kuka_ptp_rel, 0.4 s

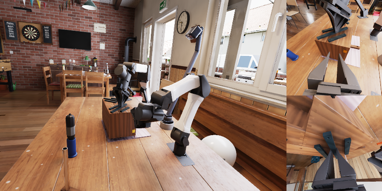R joints 50 26 59 65 89 0, 350 51 191, 31 39 -87, -77 63 1, 13. L joints -17 -22 132 57 28 92, 300 194 209, 36 -82 -45, -93 -30 -19, 26. Camera 474 923 483, -28 -93 -24, -96 27 7

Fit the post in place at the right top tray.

R: PTP_REL {A1 0.01, A2 0.26, A3 -0.13, A4 0.02, A5 -0.02, A6 0.00}
R: GRIP(26.5)
L: PTP_REL {A1 -0.06, A2 -0.03, A3 0.12, A4 0.02, A5 -0.04, A6 0.02}
